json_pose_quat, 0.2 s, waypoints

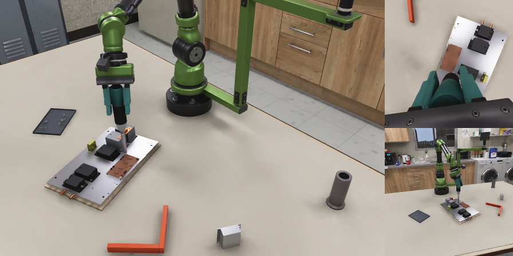R 360 118 192, 21 27 -94, 79 -61 0, 38. Camera 781 890 757, -54 -60 -59, -74 67 0
{"arm": {"position": [0.360, 0.118, 0.192], "rotation": [0.076, -0.883, -0.434, -0.159], "gripper": 0.038}}

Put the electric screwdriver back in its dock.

{"arm": {"position": [0.359, 0.119, 0.206], "rotation": [0.081, -0.882, -0.437, -0.157], "gripper": 0.001}}
